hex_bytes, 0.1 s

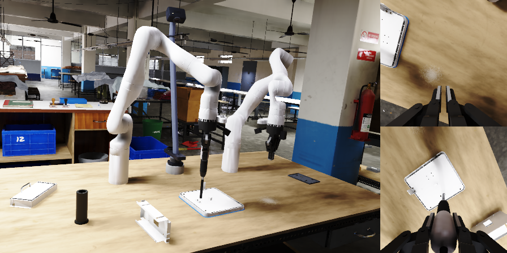R 86 325 1216, 0 100 0, -4 0 -100, 34. L 409 350 1389, 0 100 0, 60 0 80, 8. Camera 551, 1 18 98, 100 -8 0

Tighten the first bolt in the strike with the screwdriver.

7FD80E80F800800800FFF8007FF800800800800E4F
